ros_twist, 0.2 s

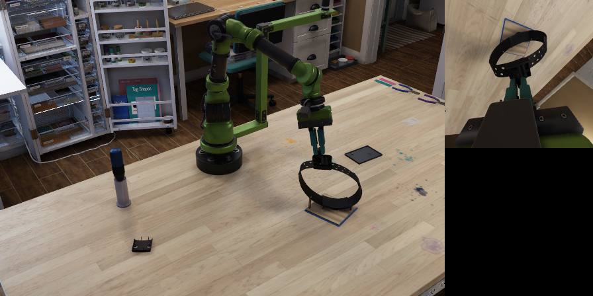R 414 80 988, 32 -4 -95, 69 69 21, 10. Camera 1307 -844 1757, -72 47 -52, 56 83 -3

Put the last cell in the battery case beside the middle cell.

twist: {linear: {x: 0.019, y: -0.017, z: -0.030}, angular: {x: 0.05, y: -0.02, z: 0.18}}
gripper: {position: 0.008}
